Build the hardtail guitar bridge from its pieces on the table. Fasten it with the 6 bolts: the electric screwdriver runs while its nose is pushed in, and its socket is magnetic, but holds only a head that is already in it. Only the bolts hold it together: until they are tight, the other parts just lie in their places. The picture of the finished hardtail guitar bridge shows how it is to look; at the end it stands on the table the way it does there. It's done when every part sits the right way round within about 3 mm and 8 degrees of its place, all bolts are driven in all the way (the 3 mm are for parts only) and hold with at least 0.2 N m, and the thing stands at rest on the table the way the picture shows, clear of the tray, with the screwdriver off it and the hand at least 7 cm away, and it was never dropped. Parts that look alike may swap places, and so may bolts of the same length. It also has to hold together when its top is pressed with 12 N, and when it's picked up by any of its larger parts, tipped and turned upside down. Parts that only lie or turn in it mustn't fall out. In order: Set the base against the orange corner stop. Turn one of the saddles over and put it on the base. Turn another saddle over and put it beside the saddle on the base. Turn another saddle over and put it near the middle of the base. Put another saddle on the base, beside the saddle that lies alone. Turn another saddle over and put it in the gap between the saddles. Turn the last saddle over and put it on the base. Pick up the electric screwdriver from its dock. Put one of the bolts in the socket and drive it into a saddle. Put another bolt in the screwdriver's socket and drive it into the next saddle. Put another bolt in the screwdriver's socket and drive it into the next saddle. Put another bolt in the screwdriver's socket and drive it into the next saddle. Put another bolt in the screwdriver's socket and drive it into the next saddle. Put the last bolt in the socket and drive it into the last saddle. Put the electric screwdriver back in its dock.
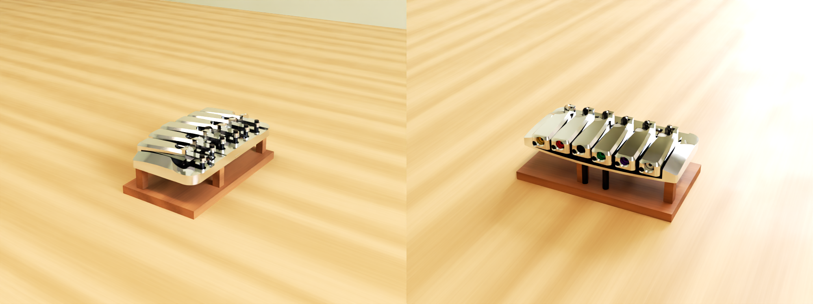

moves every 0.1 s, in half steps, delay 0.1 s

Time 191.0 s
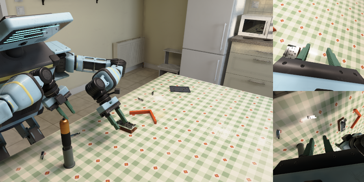C524 R428633463542589515554462575030e379596383 L486645466559574468452500412056e474606558

R497514506487466496500
R495514507489466495500
R495514509489466495500
R495516509489466495500
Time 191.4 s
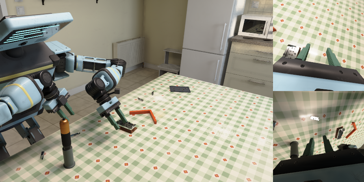C524 R426636465541589518529469591030e379596382 L486645466559574468452500412056e474606558

R495516509489466493500
R497516506489466493500
R497514506489466493500
R497514508487468494500
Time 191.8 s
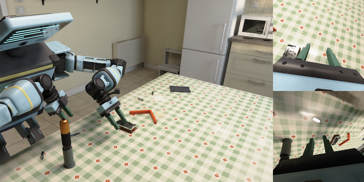C524 R426640467541589521506475597030e379596382 L486645466559574468452500412056e474606558

R495516509487468494500
R497516508489466493500
R497514506491466493500
R497516508489466493500
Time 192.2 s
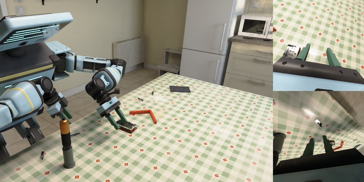C524 R425643469540589524477485596030e379597382 L486645466559574468452500412056e474606558

R497516508489466493500
R497516508489466491500
R495518507491468491500
R495518509491470493500e502496502
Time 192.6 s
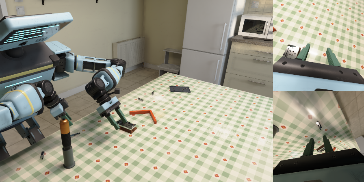C524 R424647470539588526455493589030e379597382 L486645466559574468452500412056e474606558

R495518509491476495500
R495516509495484497500
R495516509497490496500
R497510505
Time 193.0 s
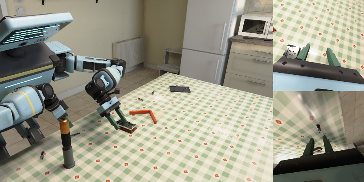C524 R423651472538588528441500581030e380597383 L486645466559574468452500412056e474606558

R498504502
hold
hold
hold
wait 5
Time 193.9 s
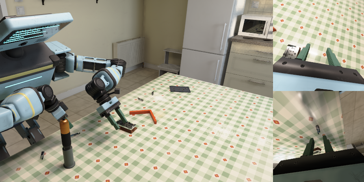C524 R423651472538588528441500581030e380598383 L486645466559574468452500412056e474606558

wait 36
R502502500
R504510501
R507522505
R512538512500502500500
R516550516500504500500
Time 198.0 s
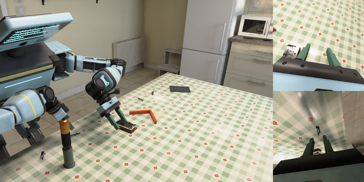C524 R424656474538588527441500581030e381601385 L486645466559574468452500412056e474606558

R514554512
R511548507500502500500
R507534505
R505520503
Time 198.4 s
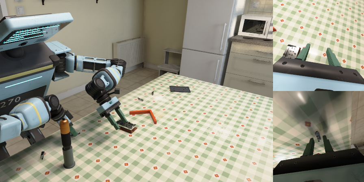C524 R427666476539588527443500582030e383607388 L486645466559574468452500412056e474606558

hold
R500502500
R500500500500500500479
hold
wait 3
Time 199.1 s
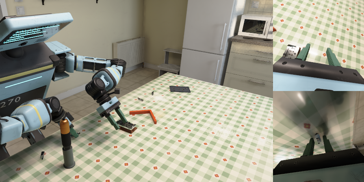C524 R427667476539588527443500582030e383608388 L486645466559574468452500412056e474606558

hold
hold
hold
hold
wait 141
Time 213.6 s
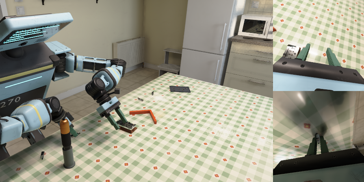C524 R427667476539588527443500582013e383608388 L486645466559574468452500412056e474606558

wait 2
R500490500 L493494495502502500500
R498476498 L485486492504506497500
R499454496504504501500 L478478487507514495500
R501436494506508503500 L473476484511520494510
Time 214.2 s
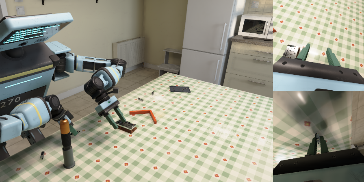C524 R427662476539588527444499583013e383605387 L483643464559574467447504415056e474605556

R501436490515514506500 L475478483515526492500
R500444486521520509500 L478482487517530492500
R500456486526524513500 L482484488517532492500
R499462490526524513500 L484484490517534490500
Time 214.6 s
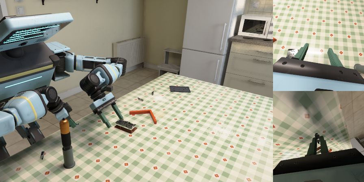C524 R427648473537586536459481589013e378602382 L478638460555575463429519432066e475602553

R499468492526524513500 L484484490516534488500e501476496
R499472492524524515500 L484484490516532488500
R499474490524524515500 L486486490517532490500
R499474490526524514500 L487488492517532490500
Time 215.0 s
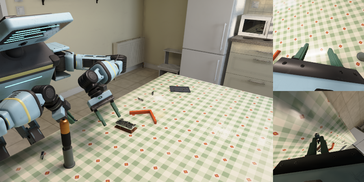C524 R427642471535582545478461589013e374604378 L475635458552575459417533454066e475597552

R499472490527522516500 L485486492516532488500
R500472488525522519500 L482488490514532488500
R501474490523522519500 L484488490514532488500
R501474490523522519500e482500486 L484488490514532486500
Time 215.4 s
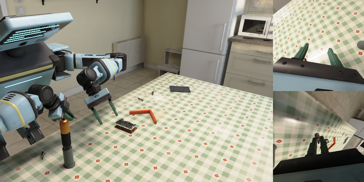C524 R427636468532578554500443582013e369606375 L471632456549575456413545480066e475594552

R501472490523520519500 L484486488514534486500
R500472488523520519500 L484486488514532486500
R500474488523520521500 L484488490514532486500e499478496
R500472488523520523500 L484488490514532486500
